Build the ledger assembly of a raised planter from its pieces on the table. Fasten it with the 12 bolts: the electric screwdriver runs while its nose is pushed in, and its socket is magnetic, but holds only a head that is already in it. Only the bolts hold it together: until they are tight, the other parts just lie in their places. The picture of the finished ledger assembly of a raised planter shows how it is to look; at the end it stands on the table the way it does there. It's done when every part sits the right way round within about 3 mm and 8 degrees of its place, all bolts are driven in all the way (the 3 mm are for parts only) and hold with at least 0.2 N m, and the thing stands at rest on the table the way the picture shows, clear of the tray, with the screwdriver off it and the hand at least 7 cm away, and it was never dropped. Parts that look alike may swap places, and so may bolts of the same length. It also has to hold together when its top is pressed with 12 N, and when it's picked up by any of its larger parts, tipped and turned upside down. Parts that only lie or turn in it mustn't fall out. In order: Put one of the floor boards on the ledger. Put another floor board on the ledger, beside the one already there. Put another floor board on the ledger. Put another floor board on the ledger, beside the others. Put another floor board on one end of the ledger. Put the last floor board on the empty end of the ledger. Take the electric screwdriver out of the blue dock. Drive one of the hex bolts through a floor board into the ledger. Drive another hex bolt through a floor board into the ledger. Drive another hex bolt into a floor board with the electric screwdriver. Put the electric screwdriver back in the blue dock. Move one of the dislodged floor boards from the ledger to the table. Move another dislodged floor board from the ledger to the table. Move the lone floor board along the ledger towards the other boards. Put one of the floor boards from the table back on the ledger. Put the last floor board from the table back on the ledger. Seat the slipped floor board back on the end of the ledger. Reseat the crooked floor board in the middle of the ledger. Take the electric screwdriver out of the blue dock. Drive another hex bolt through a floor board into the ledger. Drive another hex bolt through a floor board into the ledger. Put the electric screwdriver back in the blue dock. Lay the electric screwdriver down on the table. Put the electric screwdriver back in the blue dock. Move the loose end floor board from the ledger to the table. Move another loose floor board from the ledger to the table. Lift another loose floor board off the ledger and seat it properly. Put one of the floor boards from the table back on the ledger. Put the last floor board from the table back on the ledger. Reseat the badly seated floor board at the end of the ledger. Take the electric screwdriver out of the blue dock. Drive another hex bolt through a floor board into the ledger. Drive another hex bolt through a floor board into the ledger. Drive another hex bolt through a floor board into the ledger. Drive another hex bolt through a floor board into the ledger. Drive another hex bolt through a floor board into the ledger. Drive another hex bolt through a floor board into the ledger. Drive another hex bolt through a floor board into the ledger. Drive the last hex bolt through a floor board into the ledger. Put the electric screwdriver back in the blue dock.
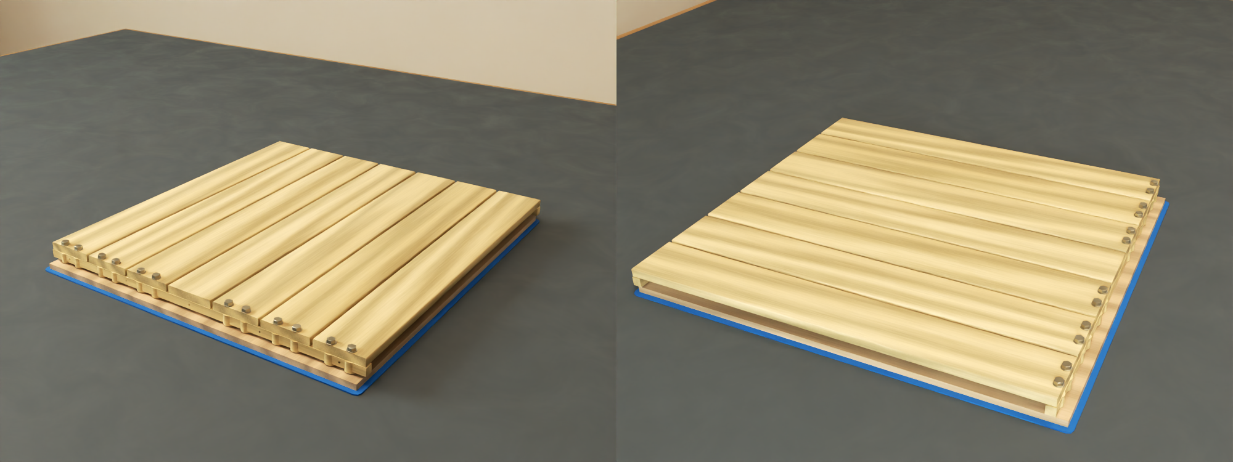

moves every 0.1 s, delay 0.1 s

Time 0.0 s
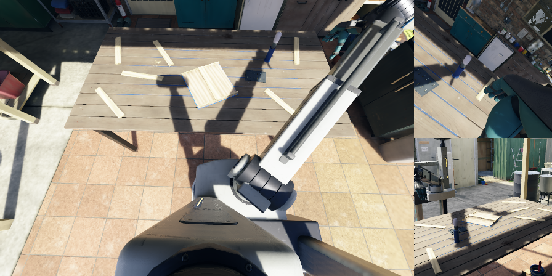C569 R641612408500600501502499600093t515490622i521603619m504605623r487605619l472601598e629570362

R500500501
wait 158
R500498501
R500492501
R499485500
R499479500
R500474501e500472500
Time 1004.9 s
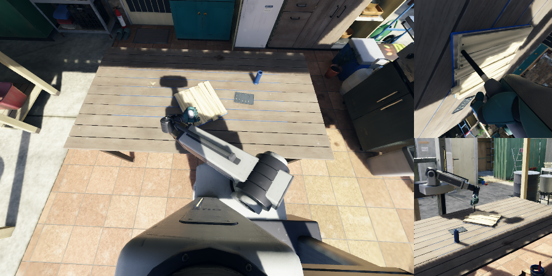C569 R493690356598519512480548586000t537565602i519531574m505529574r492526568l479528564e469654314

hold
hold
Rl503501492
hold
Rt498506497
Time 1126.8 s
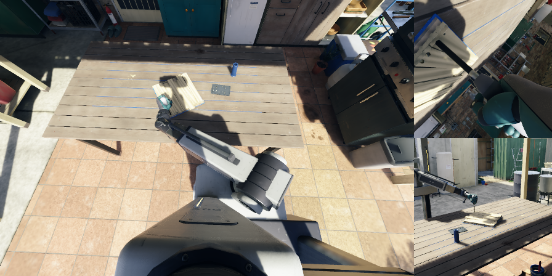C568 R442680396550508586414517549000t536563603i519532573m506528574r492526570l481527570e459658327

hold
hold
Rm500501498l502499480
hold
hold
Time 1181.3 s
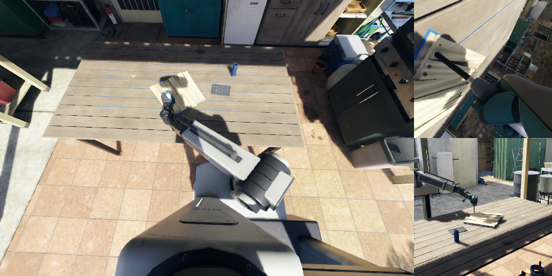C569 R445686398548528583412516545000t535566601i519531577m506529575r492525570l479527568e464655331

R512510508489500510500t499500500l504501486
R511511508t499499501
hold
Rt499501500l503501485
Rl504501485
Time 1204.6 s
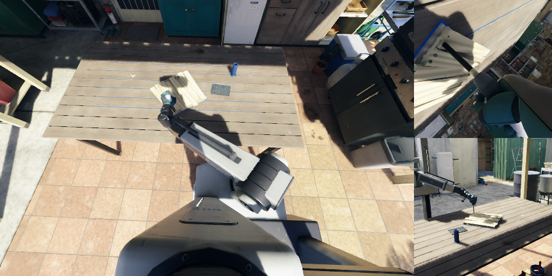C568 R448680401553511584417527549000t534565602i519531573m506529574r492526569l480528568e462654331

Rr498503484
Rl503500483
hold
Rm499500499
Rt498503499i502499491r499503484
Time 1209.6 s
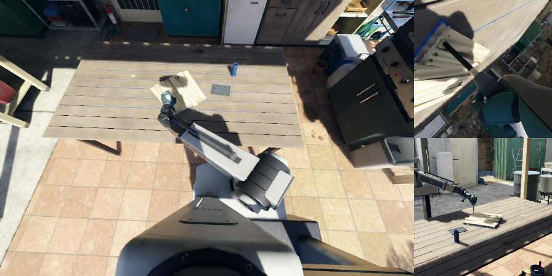C568 R448680400553511584417528549000t537565601i519531573m505529574r492526569l480527568e463654331

Rm501500499
hold
hold
hold
Rl502500484
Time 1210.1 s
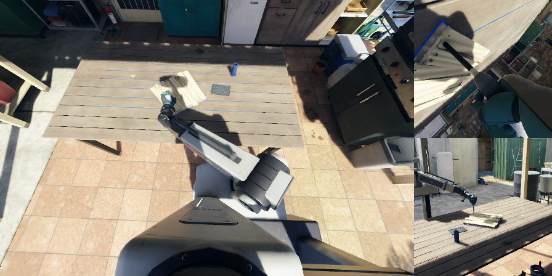C568 R448680400553511584417528549000t537565601i519531573m506529574r492526569l480527568e463654331

Rt497502499
hold
hold
hold
Rm499501499
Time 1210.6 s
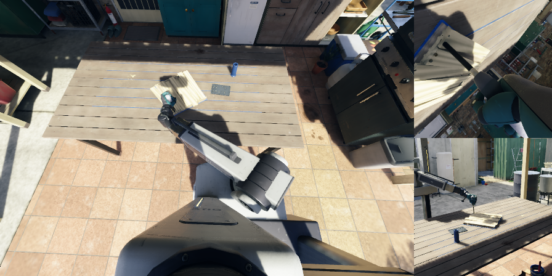C568 R448680400553511584417528549000t536565601i519531573m506529574r492526569l480527568e462654331

hold
hold
hold
hold
Rl503501484
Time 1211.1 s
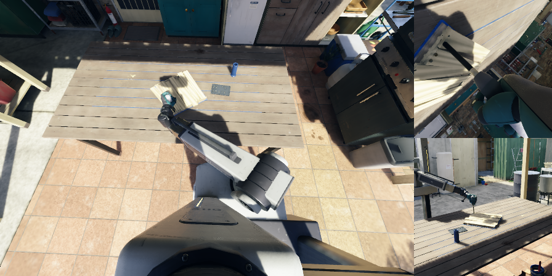C568 R448680400553511584417528549000t536565601i519531573m505529574r492526569l480527568e462654331

Rt498503500m500499500
hold
hold
Ri500499496m501500499
Rt498504498
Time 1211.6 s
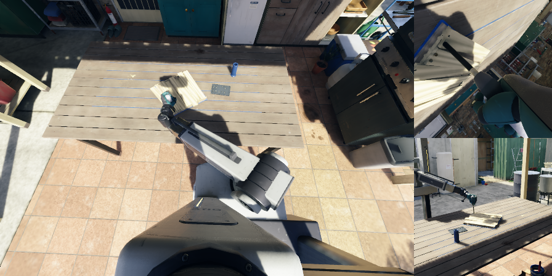C568 R448680400553511584417528549000t536565603i519531573m506529574r492526569l480527568e462653331

Rt498504497
hold
hold
hold
hold
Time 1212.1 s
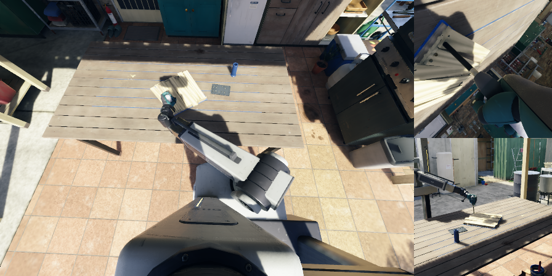C568 R448680400553511584417528549000t536565602i519531573m506529574r492526569l480527568e462653331

Rt498503498
Rl502500484
hold
Rt498503498m499500499
hold
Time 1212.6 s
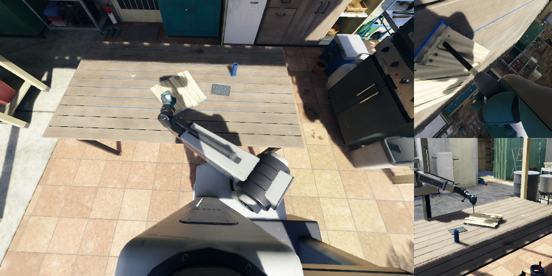C568 R448680400553511584417528549000t536566601i519531573m506529574r491526569l480527568e462653331

hold
hold
R501500500500503501500
R502500499500508501500i501500496
R503500498501511501500l503501484
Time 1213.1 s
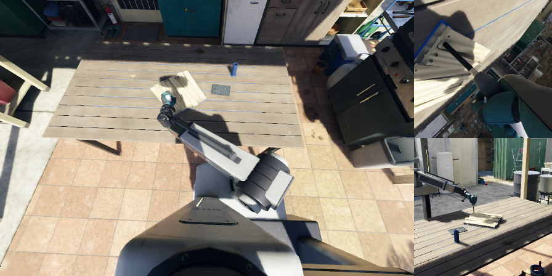C568 R449680400557511581420528553000t536566601i519531574m505529574r491526569l480527568e460654331

R504500498501513501500m501500499r500503484
R504500498500513501500t498502499
R503500498500513501500
R503500498500511501500
hold
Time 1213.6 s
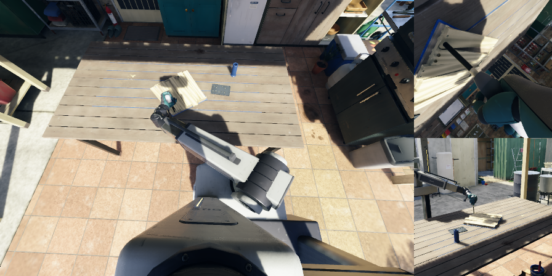C568 R451680398574511567433527569000t536566601i519532574m506529574r492526569l480527568e452654332

Rt498502500
Ri501499496
R500499501501501500500l502501485
hold
hold
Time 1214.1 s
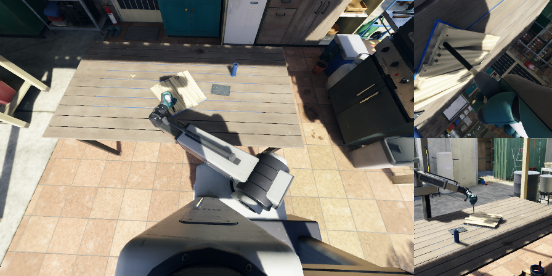C568 R451680398574510566434527570000t536565602i519532574m506529574r492526569l480527568e451654332

R501500501
R502500500500504501500m499500500
R502500498500509501500
R502500497500512501500t498503498i500499495
R502499497500513501500
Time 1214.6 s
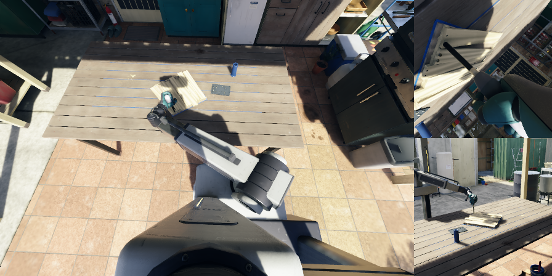C568 R452680396582511556443527578000t536565602i519532574m505529574r492526569l480527568e447654334

R502499497501513501500
R502499497500513501500l503501485
R502499498500509500500
Ri500498495m501500499
R501499501500502501500
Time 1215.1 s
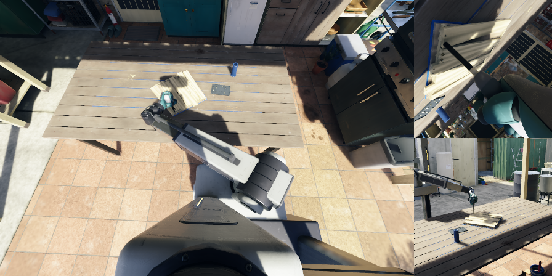C568 R453679394589510544455527585000t536565601i519532573m505529574r492526569l480527568e440655336

hold
hold
Rr499503484l502501485
Ri501499496
R501499500500503501500
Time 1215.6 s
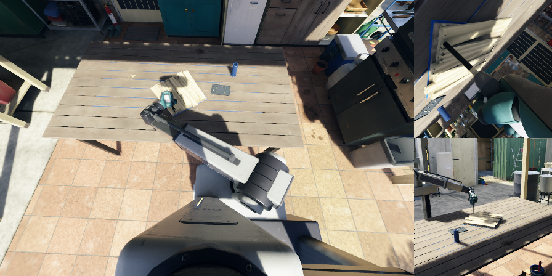C568 R453679394590510542457527586000t536565601i519531573m506529574r492526569l480527568e440655337

R501498498500508501500
R500498497500511501500
R500498497501512501500
R501498496501513501500
R501498496500513501500m499500499
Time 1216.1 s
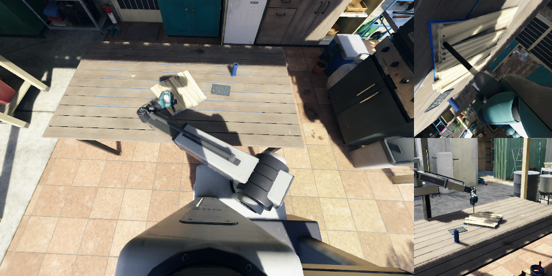C568 R454679392596509525473527593000t537565601i519531574m506529574r492526569l480528568e433656341

R500498497500510502500
R500499499500505502500
R501499500500500500500t497502499
Rt497501500
Ri500499495
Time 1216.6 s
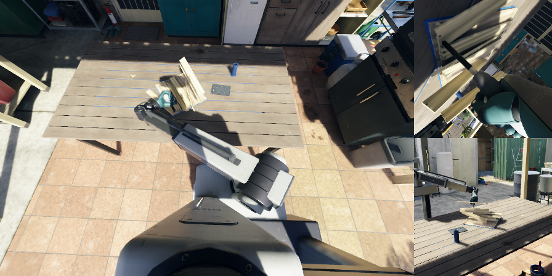C568 R454679391598509518480526594000t536565602i519531574m505529574r492526569l479527568e430656343

hold
Rt497502499m501499500
hold
R501499500500503500500t497502499
R500499499500508500500
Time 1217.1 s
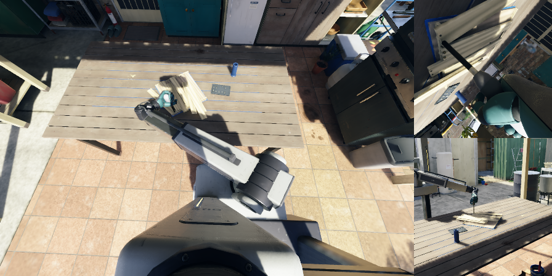C568 R454679391598509517482526595000t535565602i519531574m506528574r492526569l479527568e430656344

R499499498500512500500t497502499i501499495
R499499497500513500500m500501500r500502483
R499499497500513500500l503501485
R499499497500513500500
R500500498500510500500
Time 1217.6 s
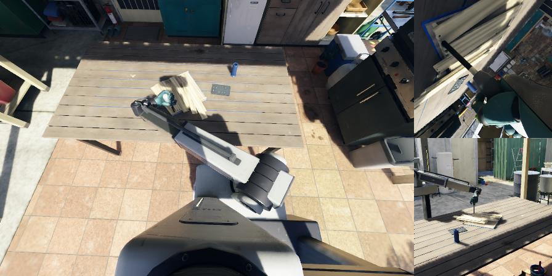C568 R453679388599508492505526596000t535565602i519531574m506529574r492526568l479527567e423656351

R500500499t497503499
hold
Rl503501485
Rr499503484
hold
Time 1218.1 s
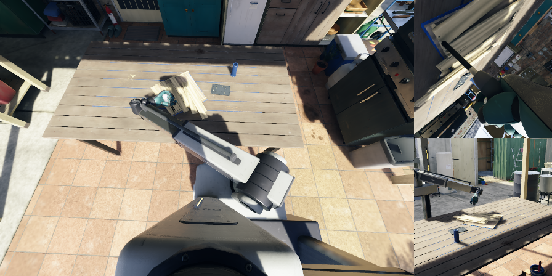C568 R453679387599509490507526596000t535565602i519531574m506529574r492526568l479527567e421656353

Rm499500499l504501485
Rt498503498i502499495
hold
Rl504501484
hold
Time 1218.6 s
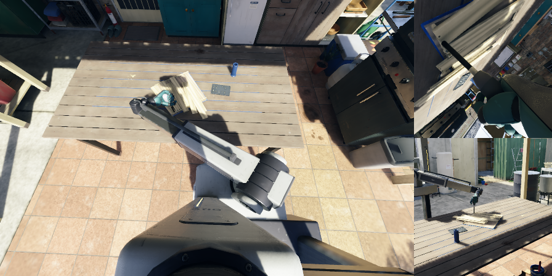C568 R453679387599509490507526596000t535565602i519531574m505529574r491526568l479527567e421656353

hold
Rm501500500
Rt498503498i501499495
hold
hold
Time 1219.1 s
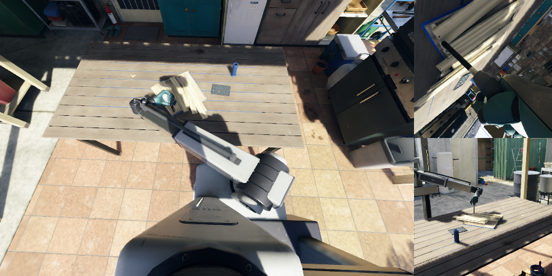C568 R453679387599509490507526596000t535565601i519531574m506529574r491526568l479527567e421656353

Rt498503499r500503485l505502485
hold
Rm500499500
Rt498503499
hold
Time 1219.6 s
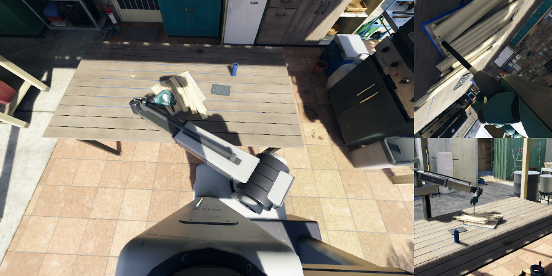C568 R453679387599509490507526596000t536565602i519531574m506528574r492526568l479527567e421656353

hold
Rt499504498m500501500
hold
hold
Ri500499495
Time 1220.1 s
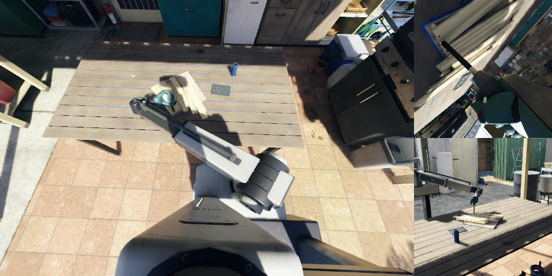C568 R453679387599509490507526596000t537565602i519531574m506529574r492526568l479527567e421656353

hold
hold
Rl504502486
hold
hold
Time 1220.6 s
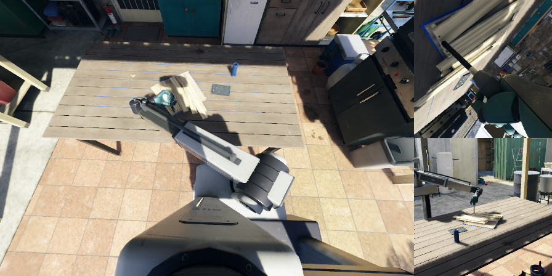C568 R453679387599509490507526596000t537565602i519531574m506529574r492526568l479527567e421656353

hold
hold
hold
Rm499499499
hold
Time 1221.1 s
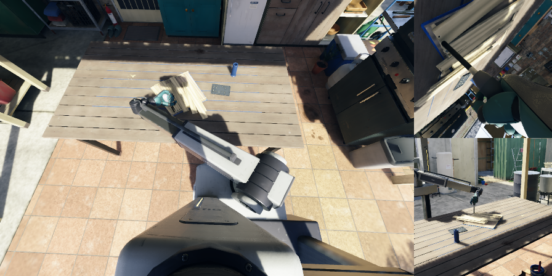C568 R453679387599509490507526596000t537565602i519531574m505529574r492526568l479527567e421656353

Rt497503498
Rr499503486
hold
Rl503502486
Rt498503498m501501500
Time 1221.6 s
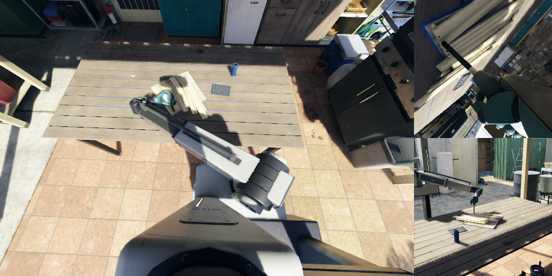C568 R453679387599509490507526596000t536566601i519531574m505528574r491526568l479527567e421656353

hold
hold
hold
R502502502
R502503502
